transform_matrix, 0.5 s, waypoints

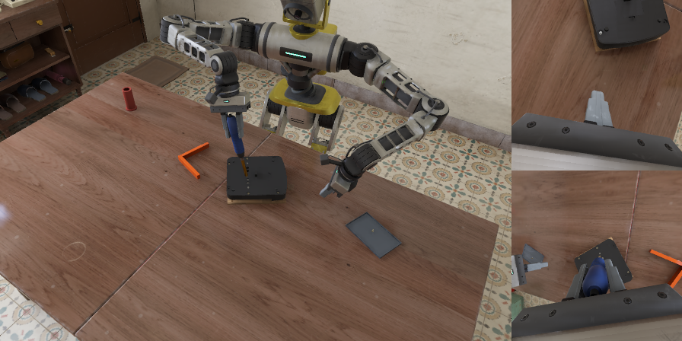R 491 -54 1013, 25 25 -93, 16 -96 -21, 30. L 458 241 848, 0 -43 -90, -100 0 1, 0. Base. Camera 1298 362 1748, -66 -28 -70, -40 92 1
right matrix: 0.955 0.159 0.252 0.491 0.094 -0.964 0.250 -0.054 0.283 -0.215 -0.935 1.013; gripper: 0.030
left matrix: 0.007 -1.000 -0.004 0.458 -0.902 -0.004 -0.431 0.241 0.431 0.006 -0.902 0.848; gripper: 0.000
base: 0.000 0.000 0.000

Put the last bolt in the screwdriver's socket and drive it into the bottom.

right matrix: 0.957 0.143 0.253 0.530 0.134 -0.990 0.053 -0.064 0.257 -0.017 -0.966 1.002; gripper: 0.000
left matrix: 0.017 -1.000 -0.009 0.471 -0.991 -0.016 -0.130 0.351 0.130 0.011 -0.991 0.816
